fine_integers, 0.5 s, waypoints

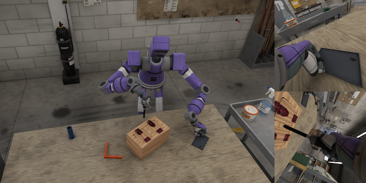R 572 -118 378, 93 -15 -32, 14 99 -7, 0, tips 65 96 78, 21 30 73, 6 27 62, -12 24 57. L 510 374 8, 27 4 -96, 10 -99 -1, 7, tips 18 -31 106, 18 -63 108, 7 -44 74, -10 -40 66. Base. Camera 1588 -211 1386, -76 3 -64, 1 100 3
57152,-11776,37789,847,19017,-1587,0,6498,9609,7790,2064,2990,7279,555,2699,6155,-1157,2414,5686,51032,37428,788,-30837,-1551,-4320,684,1762,-3147,10635,1808,-6275,10753,655,-4386,7386,-966,-4050,6604,0,0,0

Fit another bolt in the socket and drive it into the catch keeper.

57095,-11792,37900,834,19019,-1602,0,6458,9515,8019,2088,2915,6822,512,2984,5935,-1163,2632,5264,51133,37455,63,-30832,-1543,-4361,775,1784,-3146,10623,1800,-6290,10759,654,-4387,7396,-965,-4050,6614,2,-22,2
